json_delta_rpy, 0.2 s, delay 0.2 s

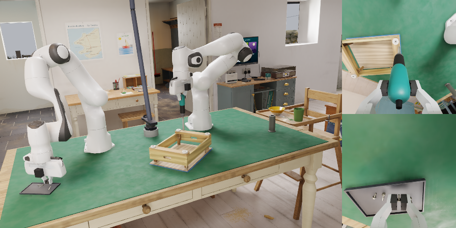R 401 -659 27, 0 0 -100, 65 76 1, 6. L 287 111 296, -1 0 -100, -52 85 1, 35. Camera 1746 -580 650, -89 37 -27, 40 91 -6

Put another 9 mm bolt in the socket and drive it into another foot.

{"right": {"grip": 0.00}, "left": {"grip": 0.31}}
